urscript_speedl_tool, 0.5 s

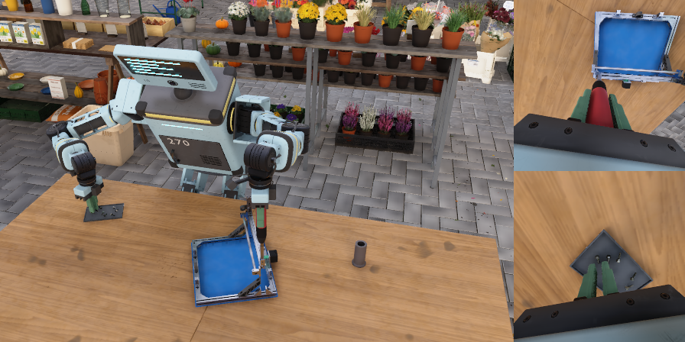R -662 1156 1604, -1 100 1, 41 -1 91, 11. L -4 903 1183, 0 100 -4, 2 4 100, 31. Base. Camera 1190, -1 53 85, 100 2 0

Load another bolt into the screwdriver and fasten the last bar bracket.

speedl(in_tool([0.000, 0.000, 0.000, 0.00, 0.00, 0.00]), a=5) # right
rq_move(230) # right
speedl(in_tool([-0.006, -0.001, 0.004, 0.00, 0.00, 0.00]), a=5) # left
rq_move(255) # left
set_base([0.000, 0.000, 0.000])
